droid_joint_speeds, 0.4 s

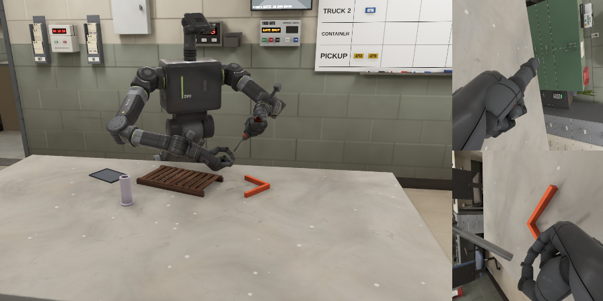R joints 54 34 -62 82 112 -31 68, 565 -5 122, -9 99 8, 73 12 -67, 0, tips 18 39 106, 19 52 108, 6 45 63, -10 43 56, -22 42 51. L joints 71 16 -52 66 71 -32 107, 717 -37 293, 24 -97 11, -80 -13 58, 0, tips 68 -94 80, 22 -38 70, 5 -32 59, -11 -31 59, -28 -41 71. Torso joints 250. Base. Camera 1906 -591 618, -88 36 -31, 38 92 -1

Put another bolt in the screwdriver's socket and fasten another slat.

[0.00, 0.00, -0.01, 0.01, -0.03, 0.05, 0.02, 1.00, 0.000, 0.000, 0.000, 0.000, 0.000, 0.000, 0.000, 0.000, 0.000, 0.000, 0.000, 0.000, 0.000, 0.000, 0.000, 0.00, 0.00, 0.00, 0.00, 0.00, 0.00, 0.00, 1.00, 0.000, 0.000, 0.000, 0.000, 0.000, 0.000, 0.000, 0.000, 0.000, 0.000, 0.000, 0.000, 0.000, 0.000, 0.000, 0.000, 0.000, 0.000, 0.000]
